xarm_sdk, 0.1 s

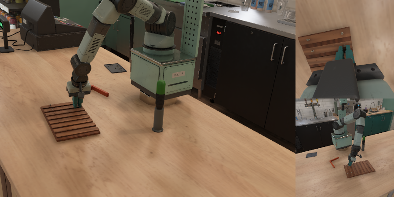R 416 -64 34, -5 -31 -95, -99 15 0, 11. Camera 1018 1282 736, -54 -73 -41, -82 57 6
arm.set_servo_cartesian([416.0, -63.8, 34.0, -179.9, -18.5, -98.6])
arm.set_gripper_position(99)

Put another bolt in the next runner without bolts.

arm.set_servo_cartesian([414.3, -70.1, 46.0, -179.9, -18.5, -97.6])
